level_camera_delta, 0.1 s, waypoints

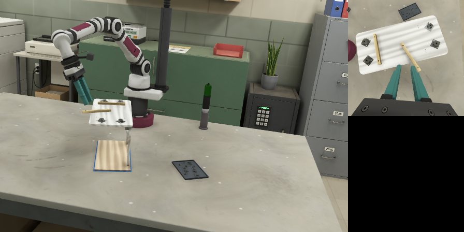R -294 439 1405, 41 91 -1, -19 7 -98, 26. Camera 669, 3 32 95, 100 -9 0

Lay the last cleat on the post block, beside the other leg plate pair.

R510495493495477513500
